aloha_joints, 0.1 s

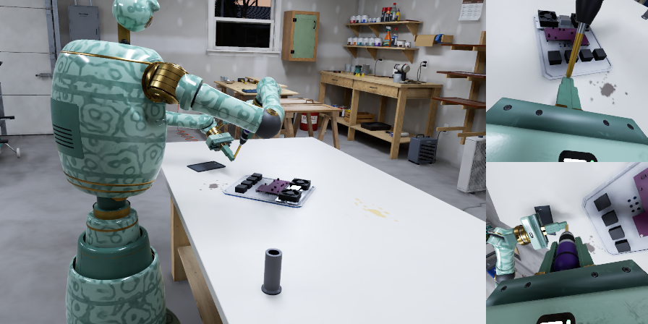R joints 65 46 -50 100 121 -102 -99, 507 -178 205, 4 50 -87, -6 -86 -50, 32. L joints 60 12 -68 68 115 -60 133, 512 -95 83, -6 -82 -57, -100 7 0, 0. Torso joints 306. Base. Camera -716 -1223 557, 72 63 -28, 66 -75 4
[1.050, 0.207, -1.193, 1.180, 2.005, -1.047, 2.315, 0.00, 1.134, 0.807, -0.878, 1.750, 2.111, -1.774, -1.736, 0.29, 0.306, 0.000, 0.000, 0.000]

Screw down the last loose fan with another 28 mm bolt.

[1.050, 0.205, -1.188, 1.185, 2.010, -1.044, 2.312, 0.00, 1.129, 0.806, -0.879, 1.753, 2.104, -1.769, -1.735, 0.00, 0.306, 0.000, 0.000, 0.000]
